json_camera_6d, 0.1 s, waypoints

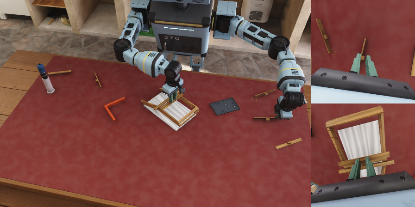R 94 -25 1541, 4 68 74, -72 53 -45, 17. L 649 59 1506, 3 39 92, -3 92 -38, 16. Base. Camera 1241, -3 -67 -74
{"right": {"position": [0.094, -0.025, 1.541], "rotation": [0.692, 0.514, -0.507, -0.721, 0.528, -0.448], "gripper": 0.017}, "left": {"position": [0.649, 0.059, 1.506], "rotation": [0.999, 0.018, -0.040, -0.032, 0.922, -0.385], "gripper": 0.016}, "base": [0.000, 0.000, 0.000]}

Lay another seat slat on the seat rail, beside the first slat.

{"right": {"position": [0.093, -0.024, 1.544], "rotation": [0.692, 0.514, -0.507, -0.721, 0.528, -0.448], "gripper": 0.010}, "left": {"position": [0.649, 0.059, 1.506], "rotation": [0.999, 0.019, -0.040, -0.033, 0.923, -0.384], "gripper": 0.016}, "base": [0.000, 0.000, 0.000]}
